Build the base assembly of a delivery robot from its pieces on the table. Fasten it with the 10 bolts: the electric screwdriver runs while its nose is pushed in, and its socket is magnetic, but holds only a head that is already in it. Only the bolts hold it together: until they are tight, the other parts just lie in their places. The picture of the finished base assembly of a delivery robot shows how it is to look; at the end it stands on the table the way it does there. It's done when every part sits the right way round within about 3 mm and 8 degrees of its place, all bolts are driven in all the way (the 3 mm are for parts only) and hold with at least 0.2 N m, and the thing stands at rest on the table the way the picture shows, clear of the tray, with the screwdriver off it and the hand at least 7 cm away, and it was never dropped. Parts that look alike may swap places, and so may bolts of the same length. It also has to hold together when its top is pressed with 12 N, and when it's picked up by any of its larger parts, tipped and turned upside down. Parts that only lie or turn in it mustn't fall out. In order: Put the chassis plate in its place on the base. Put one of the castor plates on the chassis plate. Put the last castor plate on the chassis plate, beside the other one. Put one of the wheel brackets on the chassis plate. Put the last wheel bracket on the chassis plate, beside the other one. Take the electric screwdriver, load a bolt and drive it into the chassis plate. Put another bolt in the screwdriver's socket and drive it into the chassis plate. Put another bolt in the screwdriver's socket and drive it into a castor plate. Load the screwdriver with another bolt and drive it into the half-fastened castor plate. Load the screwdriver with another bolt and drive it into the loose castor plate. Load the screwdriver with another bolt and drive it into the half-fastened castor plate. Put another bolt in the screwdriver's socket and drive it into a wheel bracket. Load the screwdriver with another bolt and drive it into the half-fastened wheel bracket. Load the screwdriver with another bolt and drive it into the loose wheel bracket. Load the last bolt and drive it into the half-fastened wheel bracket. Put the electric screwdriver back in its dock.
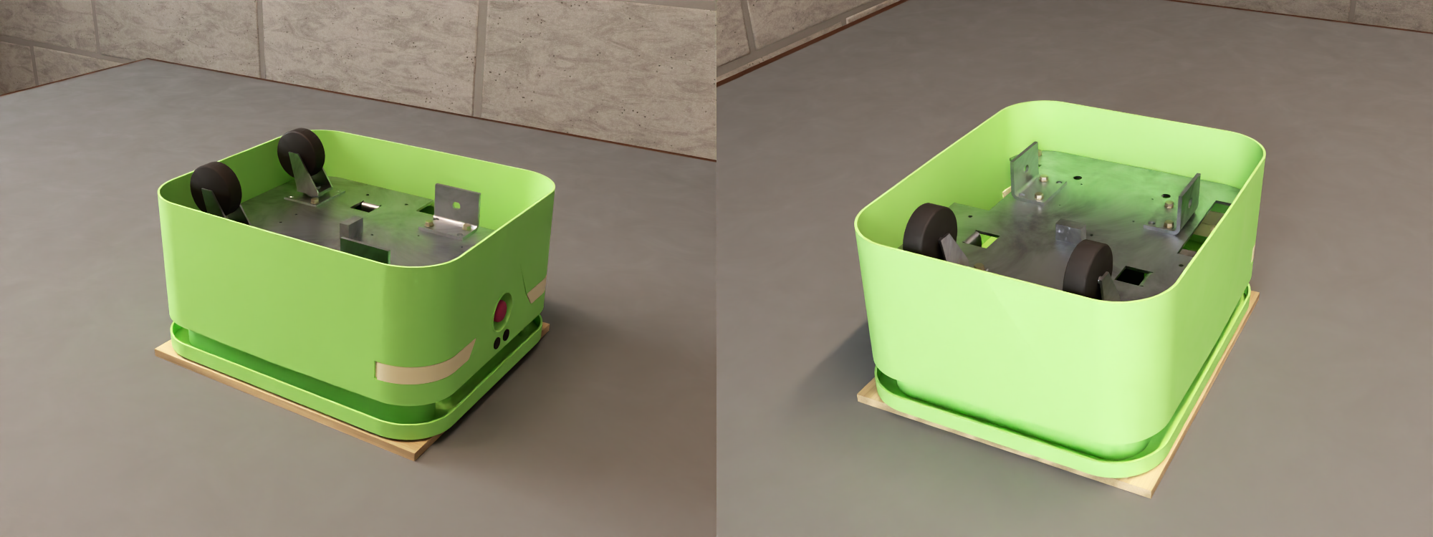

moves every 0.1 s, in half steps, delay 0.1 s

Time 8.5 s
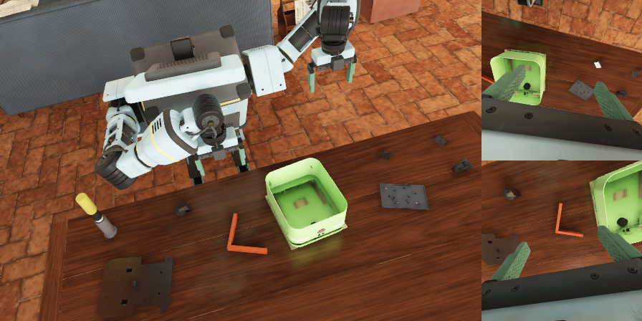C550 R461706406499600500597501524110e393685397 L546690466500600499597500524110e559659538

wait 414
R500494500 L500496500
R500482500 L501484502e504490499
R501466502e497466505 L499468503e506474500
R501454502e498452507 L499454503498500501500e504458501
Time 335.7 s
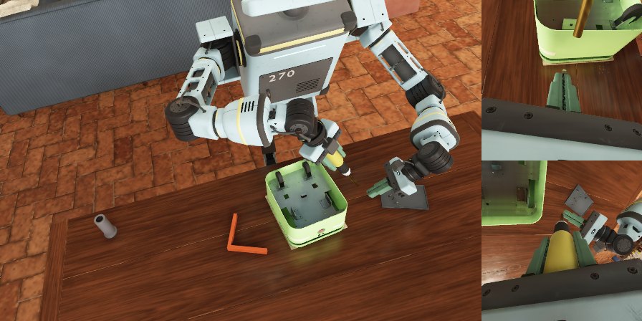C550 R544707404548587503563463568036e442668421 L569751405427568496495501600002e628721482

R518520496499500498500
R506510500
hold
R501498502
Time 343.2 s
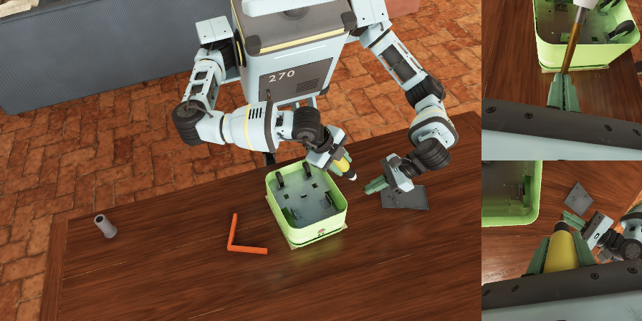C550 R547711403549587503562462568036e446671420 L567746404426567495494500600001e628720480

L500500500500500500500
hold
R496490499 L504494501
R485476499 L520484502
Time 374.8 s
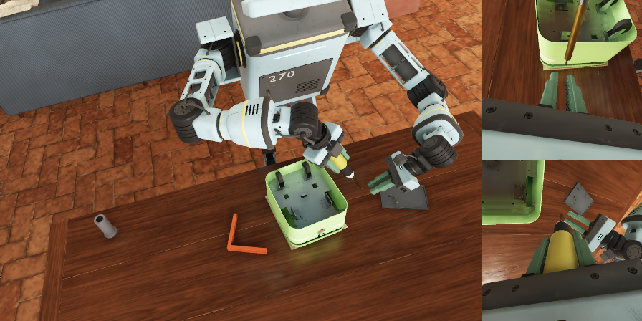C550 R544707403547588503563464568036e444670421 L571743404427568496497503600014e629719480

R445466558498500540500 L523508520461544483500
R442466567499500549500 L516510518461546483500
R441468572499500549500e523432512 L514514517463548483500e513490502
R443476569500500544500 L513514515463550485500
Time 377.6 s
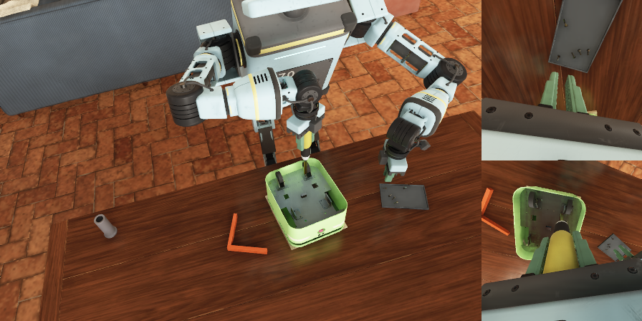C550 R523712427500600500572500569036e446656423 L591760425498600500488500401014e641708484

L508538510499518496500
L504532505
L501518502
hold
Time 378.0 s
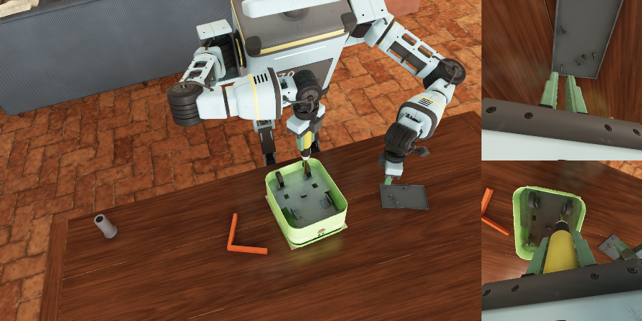C550 R523712427500600500572500569036e446656423 L592767427500600500476500403014e641710486

hold
hold
hold
hold
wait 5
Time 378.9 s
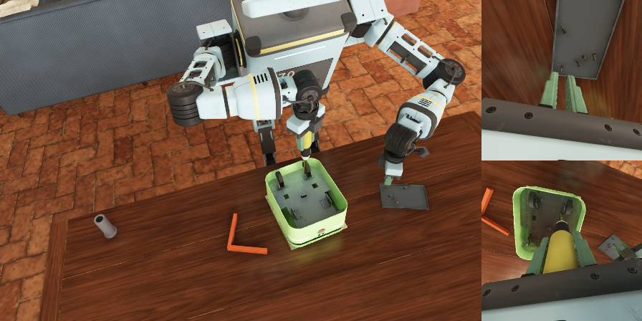C550 R523712427500600500572500569036e446656423 L592767427500600500476500403014e641710487

hold
hold
hold
hold
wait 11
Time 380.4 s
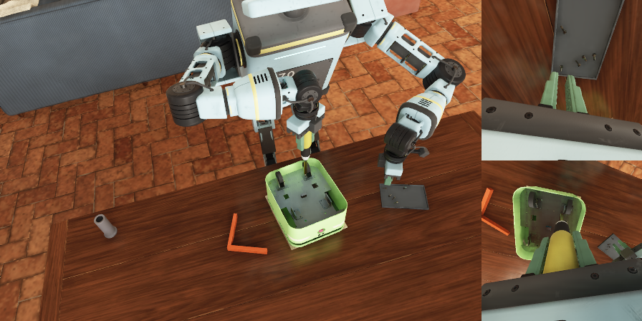C550 R523712427500600500572500569036e446656423 L592767427500600500476500403014e641710487

hold
hold
hold
hold
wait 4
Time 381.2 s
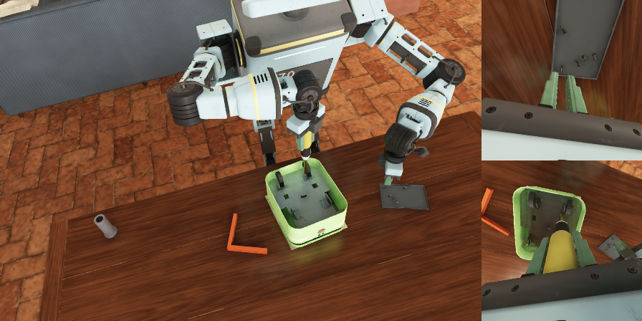C550 R523712427500600500572500569036e446656423 L592767427500600500476500403014e641710487

hold
hold
hold
hold
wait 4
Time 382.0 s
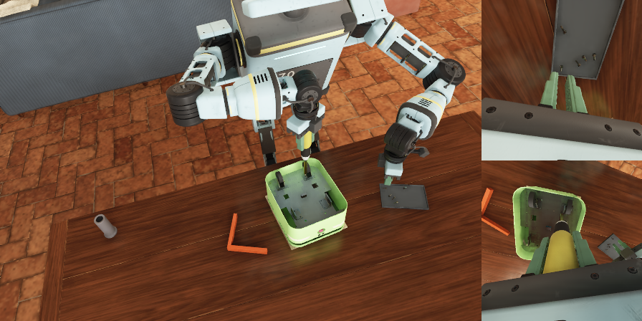C550 R523712427500600500572500569036e446656423 L592767427500600500476500403014e641710487

hold
R500504500 L500506500500500500497
R500514500 L501518502500496500500
R499520498 L501528502501494502500e499506503
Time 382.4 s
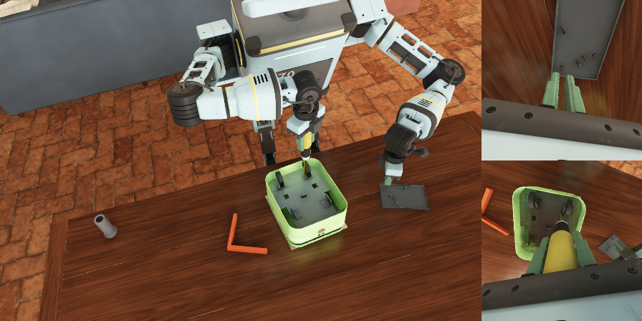C550 R523713427500600500572500569036e446656423 L592768427500600500476500403011e641710487

R499518498 L502532499501494502500
R500514500 L502532499500494500500
R500512500 L500528500500496500500
R500510500 L500522500500498500500
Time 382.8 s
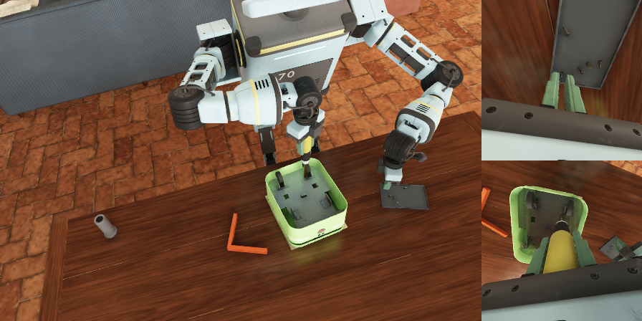C550 R523717427500600500572500569036e446659422 L592775427499600500481500402011e641712487

R500508500 L500518500
R499506503 L500514500
hold
R500498500 L501502502
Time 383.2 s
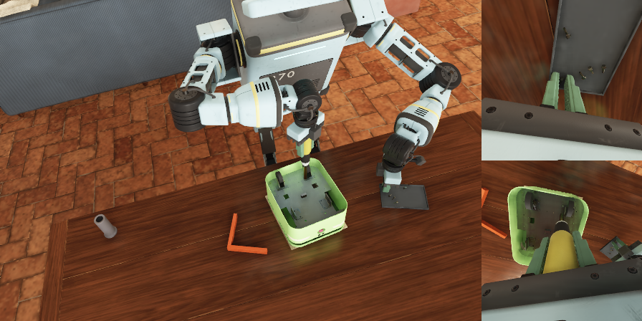C550 R523719427500600500572500569036e446660422 L592779427499600500481500402011e640714487

L501500502500500500496
hold
L500500500
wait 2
L505500496
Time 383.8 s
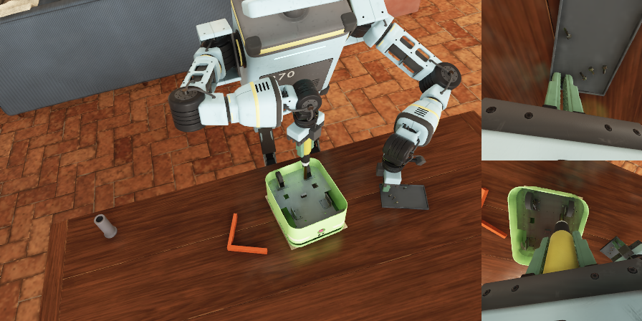C550 R523719427500600500572500569036e446660422 L592779427499600500481500402006e640714488

L508500493
L511500494
L511500494
L509500495
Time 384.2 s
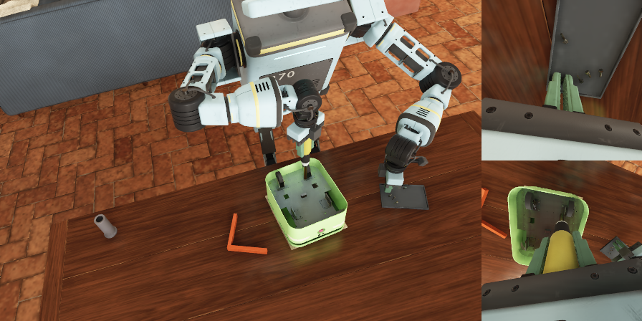C550 R523719427500600500572500569036e446660422 L594779426499600500481500402006e640714488

L503500497500500500503
L502500499
L500500500
L494500502
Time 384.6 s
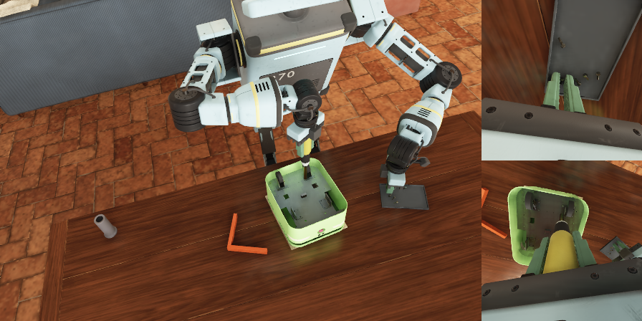C550 R523719427500600500572500569036e446660422 L595779425499600500481500402009e640713488

L489500504
L486500502
L488500502
L494502502
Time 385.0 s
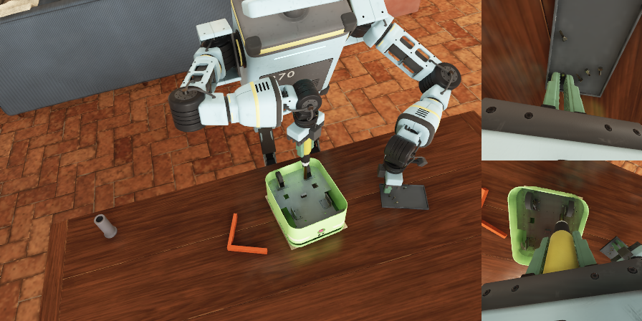C550 R523719427500600500572500569036e446660422 L593779426499600500481500402009e640714487

L499502503
L499502503
L498502501500500500491
hold
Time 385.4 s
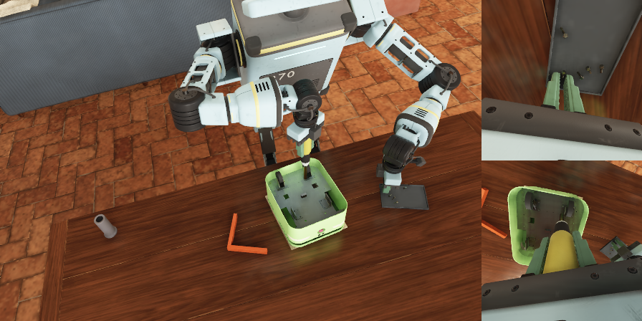C550 R523719427500600500572500569036e446660422 L592779426499600500481500402009e639714487

L500502500
hold
hold
hold
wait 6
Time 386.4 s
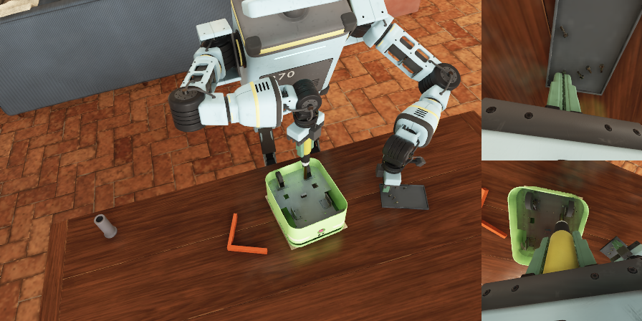C550 R523719427500600500572500569036e446660422 L592779426499600500481500402002e639714487

R501500497
R503504495
R501506496
R497502505
R497502509
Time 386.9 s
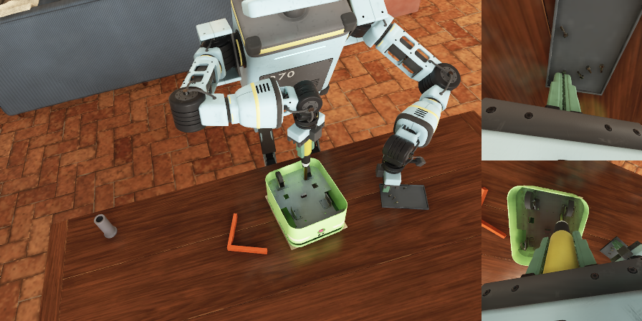C550 R523720427500600501572500569036e446661422 L592779426499600500481500402002e639714487

R500502500
R501502491
R501502496
hold
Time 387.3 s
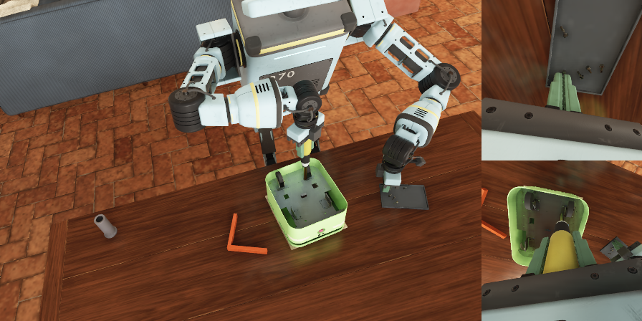C550 R523720427500600501572499569036e446661422 L592779426499600500481500402002e639714487

R501506502
R500510500
R500512500
R500512500
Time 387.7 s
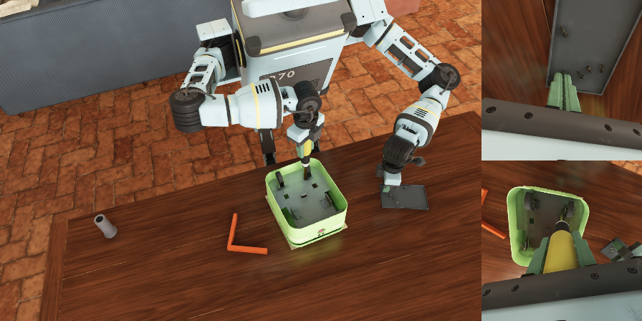C550 R523720427500600500572500569036e446661422 L592779426499600500481500402002e639714487

hold
hold
hold
R499508498
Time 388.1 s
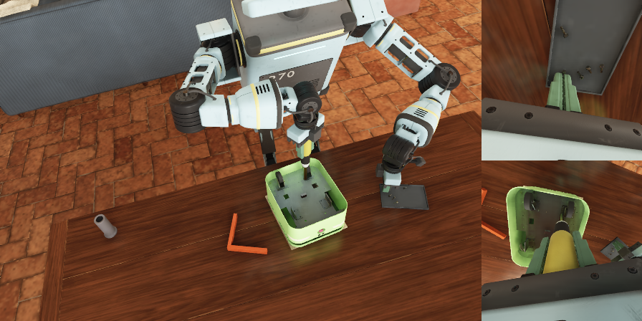C550 R523721427500600500572500569036e446661421 L592779426499600500481500402002e639714487

R499508498500502500500
R501508497
R502508499
hold
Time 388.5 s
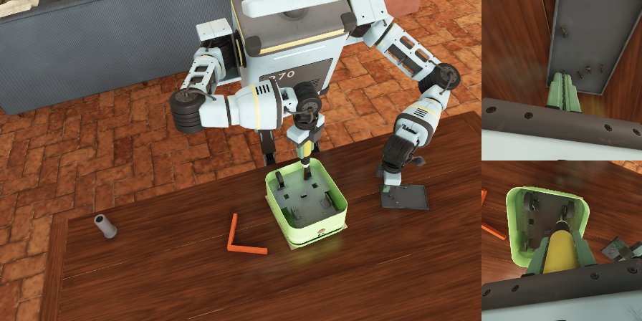C550 R523721427500600501573500568036e446661421 L592779426499600500481500402002e639714487

R501508502
R499508503
R498508501
R497508499
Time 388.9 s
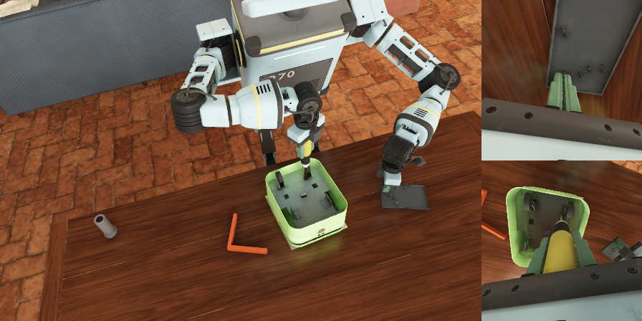C550 R523721427499600500573500568036e446661421 L592779426499600500481500402002e639714487

R497508497500502500500
R499508496
R501508497
R503508497
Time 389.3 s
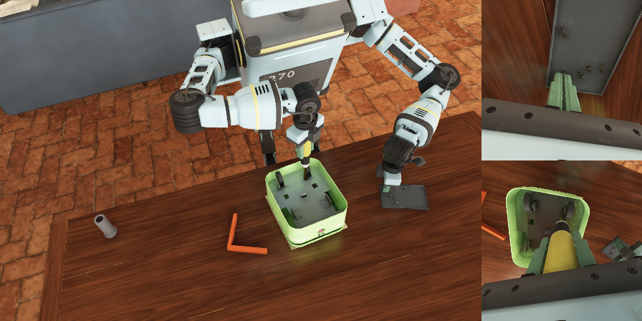C550 R522721427500600501573499568036e445662421 L592779426499600500481500402002e639714487

R502508499
R503508501
R501508502
R499508503499502498500
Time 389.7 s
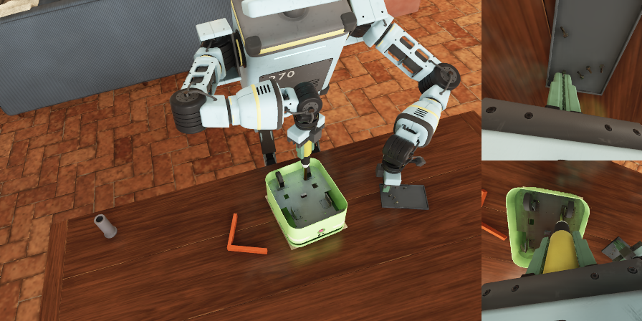C550 R523721427499600500573500568036e446662421 L592779426499600500481500402002e639714487

R496508501
R496508499
R497510497
R499508496
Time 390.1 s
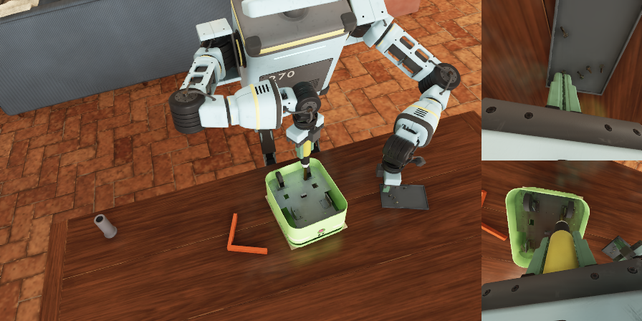C550 R522722427500600500574500567036e445662421 L592779426499600500481500402002e639714487

R501508497e506496500
hold
R502508499
R502508499500502500500
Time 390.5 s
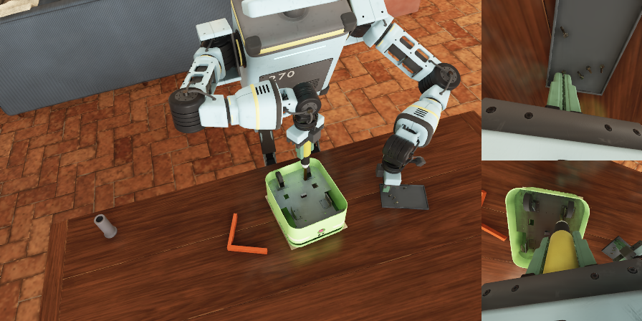C550 R523722427500600500574500567036e446661422 L592779426499600500481500402002e639714487

hold
R499510498
hold
hold
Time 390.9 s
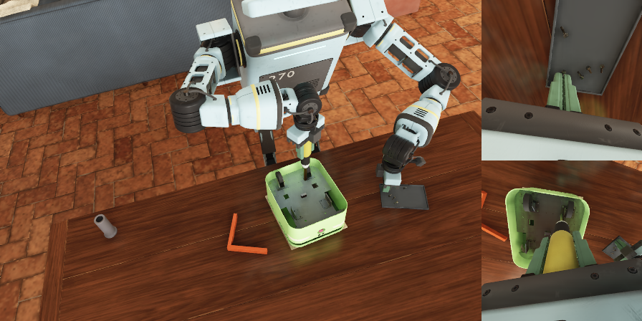C550 R523722427500600501575500567036e446661421 L592779426499600500481500402002e639714487

R499498498500500500500
hold
hold
hold
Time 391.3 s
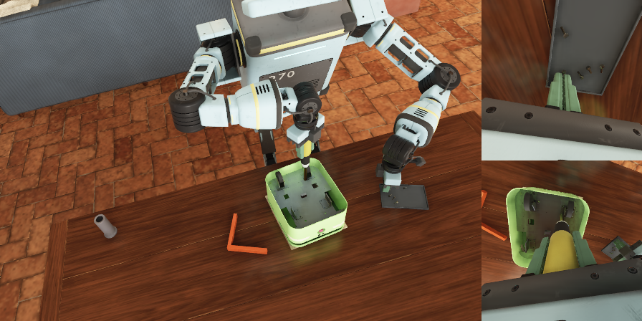C550 R523721427500600501574499567036e446661422 L592779426499600500481500402002e639714487

hold
hold
hold
hold
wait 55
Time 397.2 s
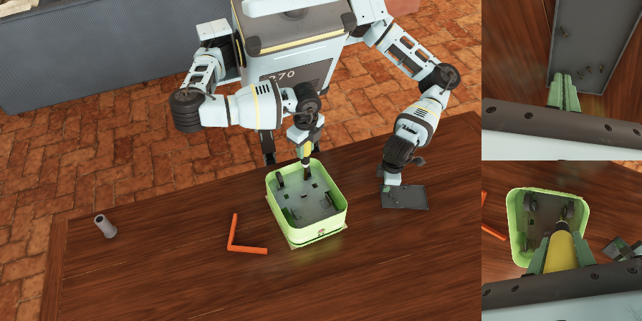C550 R523721427500600501574499567036e446661422 L592779426499600500481500402002e639714487

L500500500
R500498500 L499488498
R500490500 L499470498
R500484500 L494458494501486504500
R500476500 L486454490505468509500
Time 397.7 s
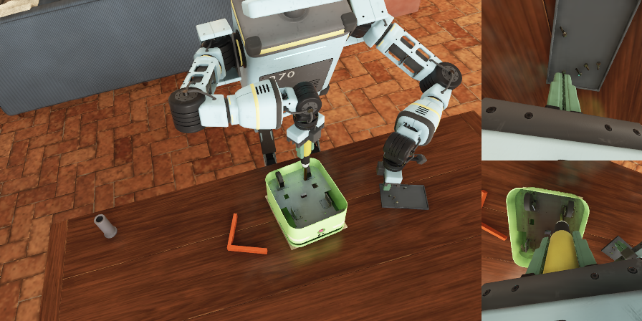C550 R523720427500600501574499567036e446661422 L592774426499600500483500401002e640713487

R501476502 L484462489508454512500
R501474502 L484474489511444513500
R500470500 L484482489513440513500
R500468500 L484484489513440513500
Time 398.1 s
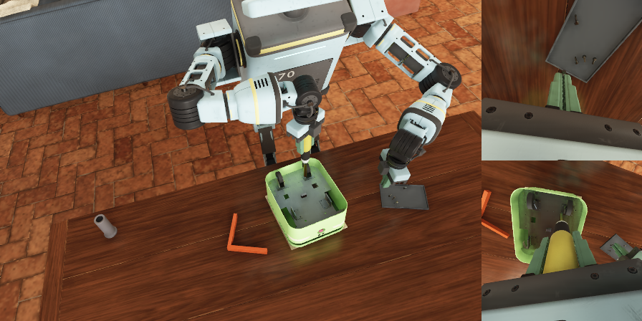C550 R523715427500600500574500567036e446658422 L589767423489599504520507402002e639712485

R500464500 L484486489514440512500
R502460499 L484490490514440512500
R503460497 L484490490516440511500
R504460494501500496500 L484492490518442511500e494504496
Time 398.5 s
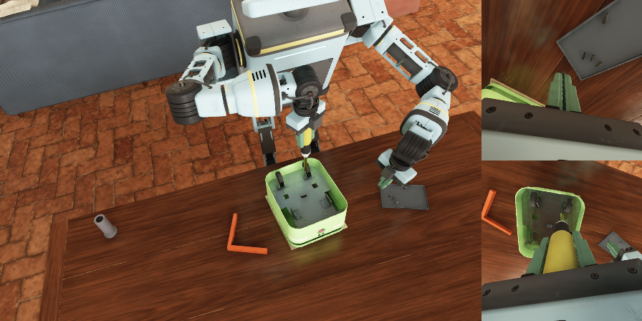C550 R523707427500600501574500567036e446655423 L585764421477597507560520423002e636714484

R510466486499500492500e496484506 L486490488520442510500
R516474478501500489500 L486490488520442510500e493506498
R525484473501500485500 L486490490520442510500
R526500470501500483500e495514497 L487498494525442511500
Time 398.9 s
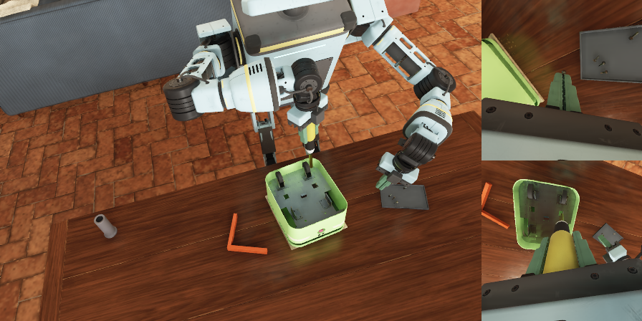C550 R526701423507600501574494567036e445652424 L582762418465593509585535460002e634715483

R527498468498500480500 L489484487525442511500
R527508468499500477500 L486490490527444510500
R525514469501500477500 L484496490528444510500
R525506469501498477500 L486490488527444510500
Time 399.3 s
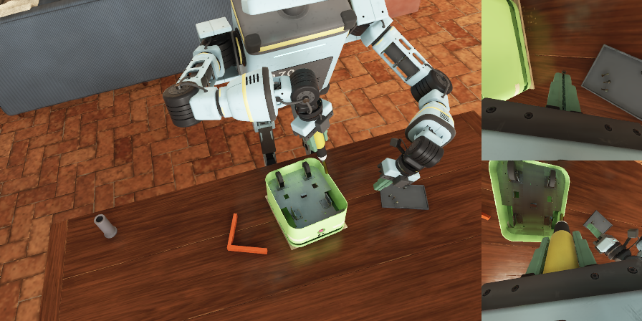C550 R532702417522597501572483567036e444657423 L579760416454588509589546507002e632717483

R525508469499498479500 L486490490528446510500
R526508470499500479500 L486490490530446509500
R527508472500500481500 L486490490530446509500e499512498
R523508474501500483500e499520496 L486488488533448510500
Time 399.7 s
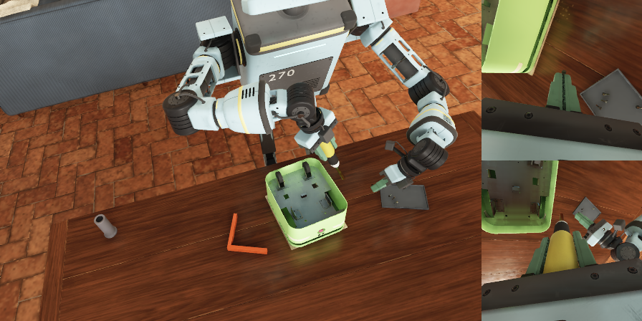C550 R538704410538593502567471568036e442663422 L576757413444583506572545552002e631719483

R522506476499500485500 L487488487533448512500
R518502477498500488500 L487484485533448512500
R516512484499498492500 L486492488535450512500
R517512486500500494500 L485488486535450512500
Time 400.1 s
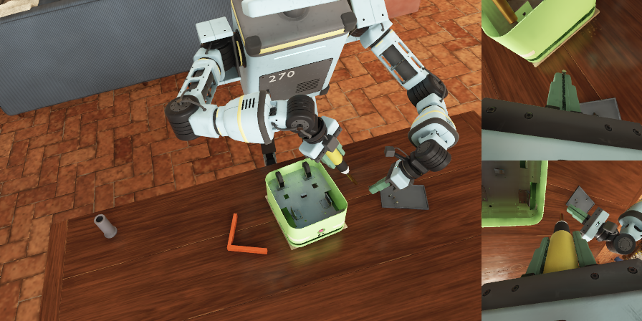C550 R543706405547588502564464568036e442667421 L573755410435576503541532585002e630721483

R513510489 L484486484537450511500
R513512494499500498500 L482486483536452513500
R510512497 L484486482531460511500
R508512499 L487488485523472507500
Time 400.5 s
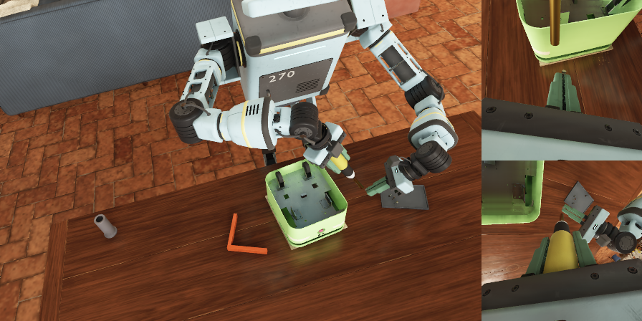C550 R546709403549587502563463568036e444670421 L570752407428569497504509600002e628723483

R506508500 L492490490512484504500
R504508501
hold
L498500501500500500500
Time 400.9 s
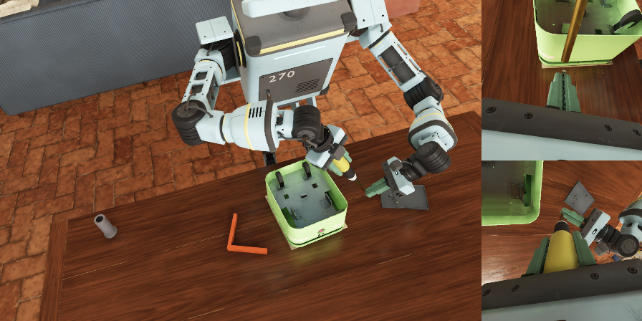C550 R547711403549587502563463568036e446671420 L568750405426567495494501600002e627723482

hold
hold
R500498500
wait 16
L501496497
L500492494
